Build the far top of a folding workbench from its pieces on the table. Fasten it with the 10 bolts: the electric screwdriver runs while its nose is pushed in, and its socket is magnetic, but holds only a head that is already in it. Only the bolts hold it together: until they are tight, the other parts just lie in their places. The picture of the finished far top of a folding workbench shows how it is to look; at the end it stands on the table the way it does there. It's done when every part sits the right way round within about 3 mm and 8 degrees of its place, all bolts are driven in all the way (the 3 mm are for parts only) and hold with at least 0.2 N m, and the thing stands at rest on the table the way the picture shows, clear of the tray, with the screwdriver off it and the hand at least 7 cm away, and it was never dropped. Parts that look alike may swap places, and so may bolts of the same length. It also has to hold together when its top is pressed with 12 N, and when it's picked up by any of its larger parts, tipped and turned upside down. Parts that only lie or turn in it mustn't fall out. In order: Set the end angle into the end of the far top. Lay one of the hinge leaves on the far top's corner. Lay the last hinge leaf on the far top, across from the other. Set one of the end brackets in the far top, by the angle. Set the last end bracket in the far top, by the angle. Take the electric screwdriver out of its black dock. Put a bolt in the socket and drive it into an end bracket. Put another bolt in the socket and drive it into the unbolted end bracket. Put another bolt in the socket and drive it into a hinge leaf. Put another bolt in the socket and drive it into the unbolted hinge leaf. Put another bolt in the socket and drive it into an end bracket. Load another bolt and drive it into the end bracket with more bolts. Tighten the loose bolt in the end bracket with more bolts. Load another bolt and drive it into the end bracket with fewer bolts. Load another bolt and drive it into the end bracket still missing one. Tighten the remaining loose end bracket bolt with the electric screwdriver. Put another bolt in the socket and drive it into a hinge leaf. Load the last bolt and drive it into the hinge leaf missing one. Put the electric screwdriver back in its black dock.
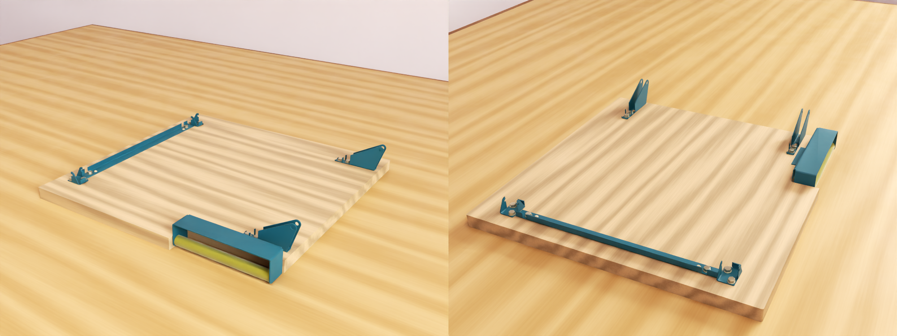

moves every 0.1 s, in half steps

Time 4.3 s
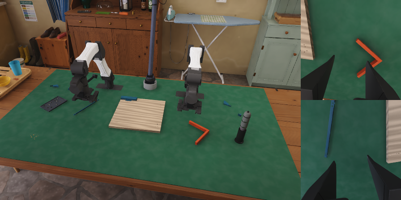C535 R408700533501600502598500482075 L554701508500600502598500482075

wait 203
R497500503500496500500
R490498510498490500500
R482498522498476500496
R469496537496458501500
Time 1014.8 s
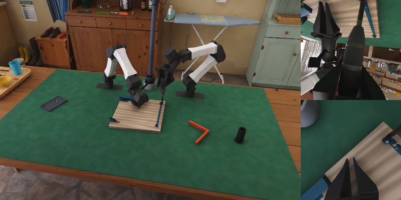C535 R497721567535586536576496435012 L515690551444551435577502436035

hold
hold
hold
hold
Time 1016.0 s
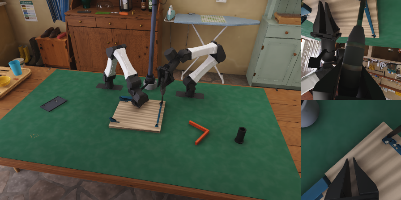C535 R497721567535586536576496435012 L515691550445551434577500436035

L562606538525504454500
L566608539527504453500
L566604541
hold
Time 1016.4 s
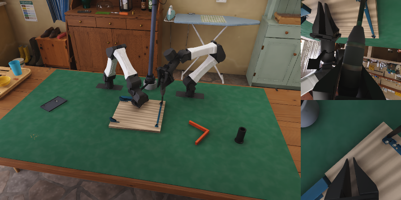C535 R497721567535586536576496435012 L515692550446552434577499436035

hold
L564604541
L564604541525506456500
hold
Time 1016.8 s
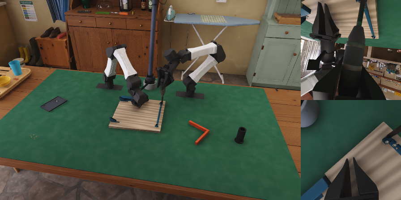C535 R497721567535586536576496435012 L515692550446552434577499437035

hold
L564604541
hold
hold
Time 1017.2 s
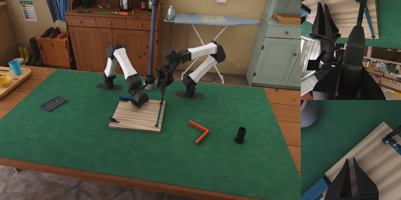C535 R497721567535586536576496435012 L515692550446552434577500437035

hold
hold
hold
hold
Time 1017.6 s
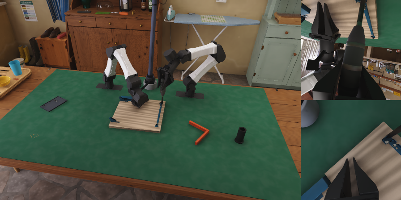C535 R497721567535586536576496435012 L516692550446552433578500437035

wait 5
L555590537522506460500
L534556525515506474500
L515524513508504488500
L499498504502500500500
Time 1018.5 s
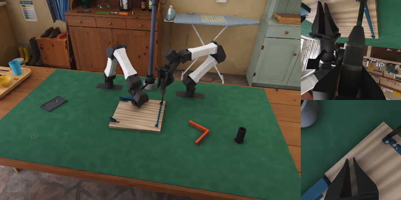C535 R497721567535586536576496435012 L516691550446551433578501438035

L487478499497498507500
L483462489493492514500
L478448484490488521500
L477440480489484523500
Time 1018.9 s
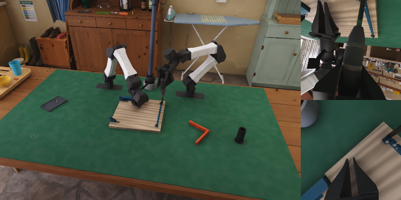C535 R497721567535586536576496435012 L515690551446550432579502439035

L477434478487484525500
L477430478488486527500
L479428478
L480426482489492523500
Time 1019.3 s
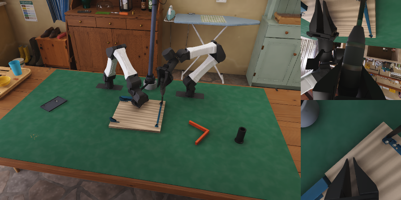C535 R497721567535586536576496435012 L515690550450550430582502443035

L481424486490494521500
L485430487491494516500
L490446490494496511500
hold
